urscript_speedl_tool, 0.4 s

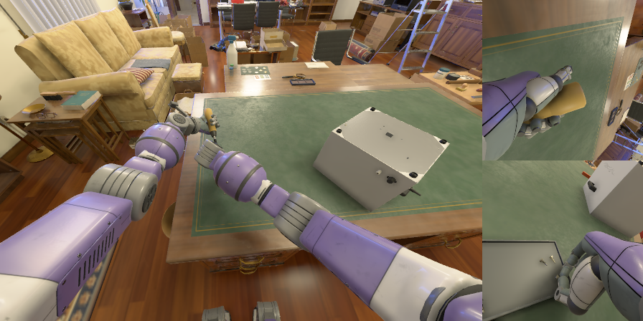R 4 543 355, 0 100 0, 95 1 31, 0, tips 18 40 106, 19 52 108, 7 45 63, -10 43 56. L -87 414 594, 80 -10 59, 14 -92 -36, 0, tips 65 -96 79, 21 -32 81, 5 -27 64, -12 -28 57. Base. Head -5 50. Camera 550, 0 77 64, 100 0 0

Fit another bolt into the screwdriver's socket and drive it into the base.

speedl(in_tool([0.001, 0.000, 0.019, 0.00, 0.00, 0.01]), a=5) # right
rq_move(255) # right
set_thumb([-0.002, -0.003, 0.003]) # right
set_index([0.000, 0.000, 0.000]) # right
set_middle([0.000, 0.000, 0.003]) # right
set_ring([0.000, 0.000, 0.003]) # right
speedl(in_tool([0.000, 0.001, -0.001, 0.00, 0.00, 0.00]), a=5) # left
rq_move(255) # left
set_thumb([0.000, 0.000, 0.000]) # left
set_index([0.000, 0.000, 0.000]) # left
set_middle([0.000, 0.000, 0.000]) # left
set_ring([0.000, 0.000, 0.000]) # left
set_base([0.000, 0.000, 0.000])
set_head([0.00, 0.00])
